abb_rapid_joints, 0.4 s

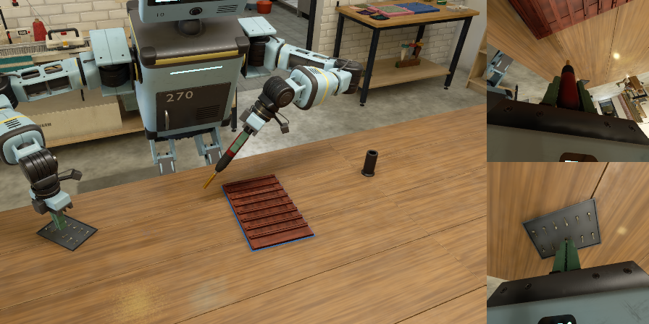R joints 86 87 -78 110 -97 72 -103, 386 -485 806, 0 2 -100, 80 60 2, 2. L joints 109 45 -81 123 -81 60 -50, 403 45 963, -5 -61 -79, 82 -48 31, 30. Torso joints 398. Base. Camera 1350 -306 1604, -76 30 -57, 36 93 1
T_ROB_R: MoveAbsJ [85.9,87.3,-77.9,110.5,-97.1,71.8,-103.0], vmax, fine, tool0;
T_ROB_R: g_MoveTo 1.6;
T_ROB_L: MoveAbsJ [108.9,44.5,-80.5,123.1,-81.3,60.3,-50.2], vmax, fine, tool0;
T_ROB_L: g_MoveTo 30.5;
Set_torso [398.3];
Set_base [0.0,0.0,0.0];

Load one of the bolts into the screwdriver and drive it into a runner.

T_ROB_R: MoveAbsJ [85.2,82.4,-75.3,119.3,-96.8,72.4,-80.7], vmax, fine, tool0;
T_ROB_R: g_MoveTo 0.0;
T_ROB_L: MoveAbsJ [109.2,42.9,-80.4,122.9,-81.9,60.1,-48.6], vmax, fine, tool0;
T_ROB_L: g_MoveTo 0.3;
Set_base [0.0,0.1,0.0];
